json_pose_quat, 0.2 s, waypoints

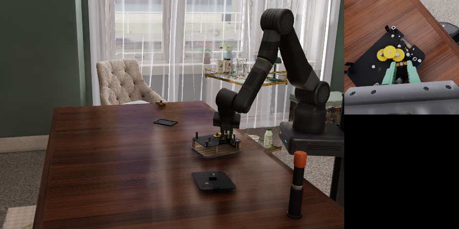R 453 150 844, -7 -52 -85, -98 18 -3, 24. Base. Camera 583 1813 1403, 7 -96 -27, -100 -7 1
{"arm": {"position": [0.453, 0.150, 0.844], "rotation": [0.202, 0.612, -0.742, 0.184], "gripper": 0.024}, "base": [0.000, 0.000, 0.000]}

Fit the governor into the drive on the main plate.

{"arm": {"position": [0.453, 0.149, 0.840], "rotation": [0.201, 0.612, -0.743, 0.184], "gripper": 0.014}}
